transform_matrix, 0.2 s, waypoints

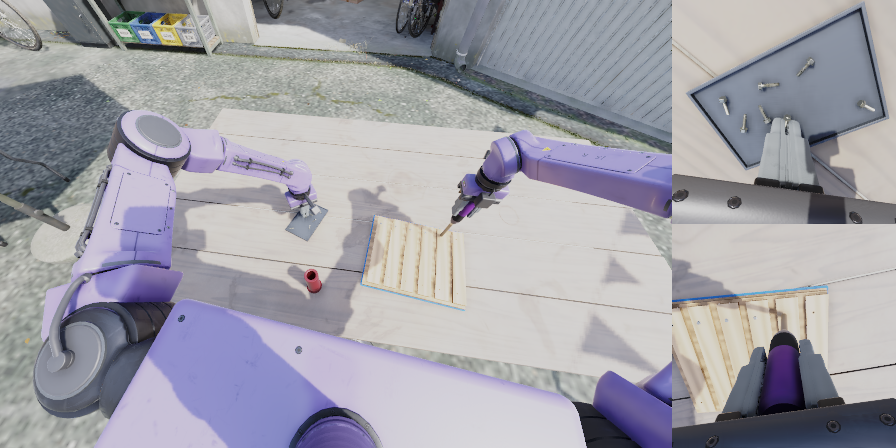R 543 -258 934, 0 1 -100, 7 -100 -1, 31. L 532 231 776, 4 3 -100, -62 79 0, 2. Base. Camera 115 15 1466, 49 11 -86, 22 -97 0
right matrix: 0.997 0.071 -0.001 0.543 0.071 -0.997 0.005 -0.258 -0.001 -0.006 -1.000 0.934; gripper: 0.031
left matrix: -0.785 -0.619 0.036 0.532 -0.618 0.785 0.031 0.231 -0.048 0.002 -0.999 0.776; gripper: 0.002
base: 0.000 0.000 0.000

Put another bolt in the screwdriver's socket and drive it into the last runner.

right matrix: 0.997 0.071 -0.001 0.543 0.071 -0.997 0.001 -0.258 -0.001 -0.001 -1.000 0.927; gripper: 0.021
left matrix: -0.784 -0.619 0.037 0.532 -0.618 0.785 0.033 0.230 -0.050 0.003 -0.999 0.779; gripper: 0.000
